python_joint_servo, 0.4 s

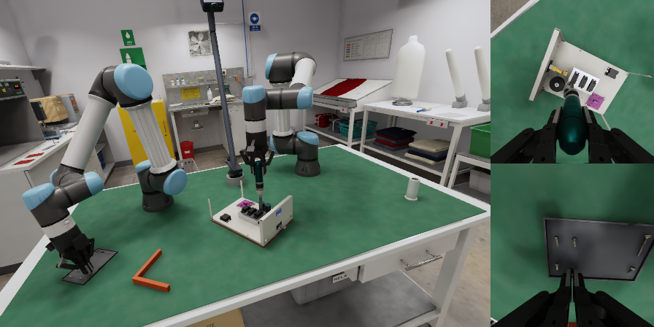R joints -52 9 132 137 80 -114, 442 -628 795, 9 17 -98, -88 48 0, 2. L joints 36 5 101 107 90 3, 399 6 1000, 1 -1 -100, -54 -84 0, 30. Camera 1167 -251 1360, -89 24 -38, 29 95 -8
right.servo_j([-0.915, 0.164, 2.295, 2.386, 1.396, -1.992])
right.gripper.move(0.002)
left.servo_j([0.631, 0.088, 1.762, 1.865, 1.571, 0.055])
left.gripper.move(0.030)

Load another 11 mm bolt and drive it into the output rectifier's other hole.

right.servo_j([-0.915, 0.139, 2.285, 2.351, 1.396, -1.993])
right.gripper.move(0.000)
left.servo_j([0.629, 0.095, 1.753, 1.859, 1.569, 0.053])
left.gripper.move(0.020)
